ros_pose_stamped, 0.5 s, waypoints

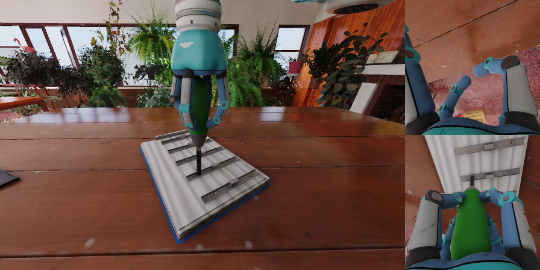R 374 -124 141, 1 0 -100, -71 -70 -1, 25, tips 0 -20 122, 20 0 122, 0 19 122, -20 0 122. L 402 381 188, -1 0 -100, 0 -100 0, 11, tips 0 12 111, 96 0 109, 0 -12 111, -92 0 112. Base. Head -24 25. Camera 162 -37 220, 83 -36 -42, -40 -92 0
right_pose: {position: {x: 0.3738, y: -0.1241, z: 0.1412}, orientation: {x: -0.923, y: 0.384, z: -0.005, w: 0.002}}
right_gripper: {position: 0.0254}
right_thumb: {thumb_x: 0.0000, thumb_y: -0.0200, thumb_z: 0.1217}
right_index: {index_x: 0.0198, index_y: 0.0000, index_z: 0.1218}
right_middle: {middle_x: 0.0000, middle_y: 0.0188, middle_z: 0.1221}
right_ring: {ring_x: -0.0203, ring_y: 0.0000, ring_z: 0.1216}
left_pose: {position: {x: 0.4017, y: 0.3806, z: 0.1877}, orientation: {x: 1.000, y: 0.001, z: -0.003, w: 0.002}}
left_gripper: {position: 0.0108}
left_thumb: {thumb_x: 0.0000, thumb_y: 0.0120, thumb_z: 0.1111}
left_index: {index_x: 0.0962, index_y: 0.0000, index_z: 0.1086}
left_middle: {middle_x: 0.0000, middle_y: -0.0122, middle_z: 0.1113}
left_ring: {ring_x: -0.0921, ring_y: 0.0000, ring_z: 0.1121}
base: {forward: 0.0000, left: 0.0000, turn_left: 0.000}
head: {pan: -0.415, tilt: 0.437}

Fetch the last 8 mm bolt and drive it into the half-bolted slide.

right_pose: {position: {x: 0.3736, y: -0.1241, z: 0.1397}, orientation: {x: -0.923, y: 0.384, z: -0.004, w: 0.002}}
right_gripper: {position: 0.0115}
right_thumb: {thumb_x: 0.0010, thumb_y: 0.0098, thumb_z: 0.1008}
right_index: {index_x: -0.0202, index_y: -0.0010, index_z: 0.0878}
right_middle: {middle_x: 0.0040, middle_y: -0.0200, middle_z: 0.0903}
right_ring: {ring_x: 0.0175, ring_y: -0.0010, ring_z: 0.0908}
left_pose: {position: {x: 0.4018, y: 0.3799, z: 0.1892}, orientation: {x: 1.000, y: 0.001, z: -0.003, w: 0.001}}
left_gripper: {position: 0.0104}
left_thumb: {thumb_x: 0.0000, thumb_y: 0.0121, thumb_z: 0.1112}
left_index: {index_x: 0.0957, index_y: 0.0000, index_z: 0.1083}
left_middle: {middle_x: 0.0000, middle_y: -0.0118, middle_z: 0.1116}
left_ring: {ring_x: -0.0958, ring_y: 0.0000, ring_z: 0.1082}
base: {forward: -0.0001, left: 0.0000, turn_left: 0.000}
head: {pan: -0.417, tilt: 0.437}
